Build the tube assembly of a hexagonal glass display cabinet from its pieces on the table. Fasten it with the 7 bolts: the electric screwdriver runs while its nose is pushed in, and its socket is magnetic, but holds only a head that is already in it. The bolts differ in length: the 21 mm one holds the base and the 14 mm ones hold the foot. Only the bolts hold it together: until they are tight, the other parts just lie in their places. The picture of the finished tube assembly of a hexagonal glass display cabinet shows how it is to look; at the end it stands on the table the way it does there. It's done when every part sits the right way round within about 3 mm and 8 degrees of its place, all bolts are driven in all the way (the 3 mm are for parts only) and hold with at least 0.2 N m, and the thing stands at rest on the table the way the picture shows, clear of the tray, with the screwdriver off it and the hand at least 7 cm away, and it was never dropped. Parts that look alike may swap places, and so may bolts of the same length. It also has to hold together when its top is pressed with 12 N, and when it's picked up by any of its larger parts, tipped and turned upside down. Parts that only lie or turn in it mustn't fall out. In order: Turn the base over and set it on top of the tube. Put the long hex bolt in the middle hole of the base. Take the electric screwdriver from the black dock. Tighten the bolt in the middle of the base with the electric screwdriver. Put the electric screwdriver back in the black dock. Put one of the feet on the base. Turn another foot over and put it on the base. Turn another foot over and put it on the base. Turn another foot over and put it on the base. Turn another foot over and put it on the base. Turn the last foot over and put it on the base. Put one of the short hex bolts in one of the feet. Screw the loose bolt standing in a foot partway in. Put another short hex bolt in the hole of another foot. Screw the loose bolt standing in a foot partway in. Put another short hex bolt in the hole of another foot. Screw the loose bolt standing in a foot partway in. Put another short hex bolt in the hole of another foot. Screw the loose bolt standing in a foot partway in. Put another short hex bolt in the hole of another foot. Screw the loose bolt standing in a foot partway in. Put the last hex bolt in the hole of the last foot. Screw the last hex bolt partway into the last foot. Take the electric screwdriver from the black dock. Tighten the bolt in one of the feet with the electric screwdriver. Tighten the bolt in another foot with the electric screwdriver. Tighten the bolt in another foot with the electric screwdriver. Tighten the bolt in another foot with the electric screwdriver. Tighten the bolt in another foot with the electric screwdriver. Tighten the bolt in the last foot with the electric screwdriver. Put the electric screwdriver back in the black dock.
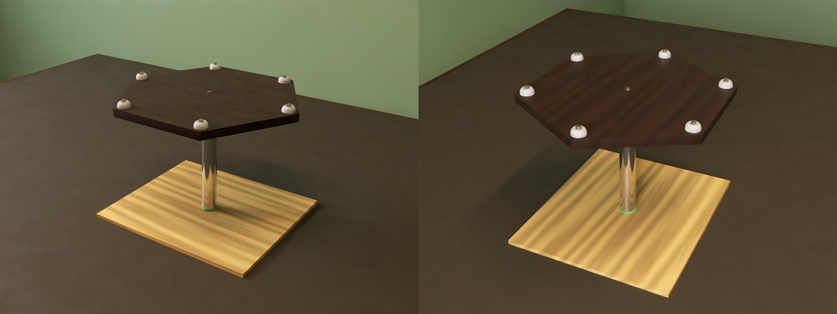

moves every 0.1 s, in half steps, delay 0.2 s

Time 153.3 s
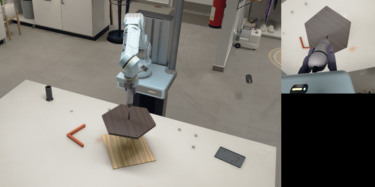C534 R508726586515596525586500450034e505662653

hold
hold
hold
hold
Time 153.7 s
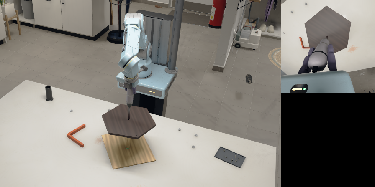C534 R508726586515596525587500450034e505662653

hold
hold
hold
hold
